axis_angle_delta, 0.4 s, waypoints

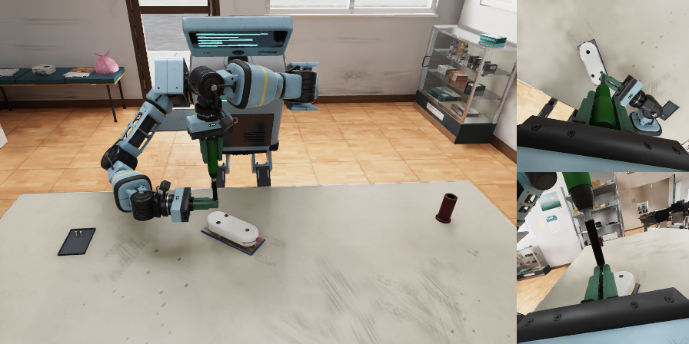R 539 -82 131, 0 100 0, 100 0 -1, 4. L 540 -78 291, 1 0 -100, 34 -94 0, 30. Camera 1402 -4 785, -84 5 -54, 6 100 0

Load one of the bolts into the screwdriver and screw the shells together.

right position: 0.1 -0.1 0.5; rotation: 0.97 0.26 0.00 0.2; gripper: 0.6
left position: 0.0 0.0 0.0; rotation: -0.16 0.98 0.14 0.2; gripper: 0.0
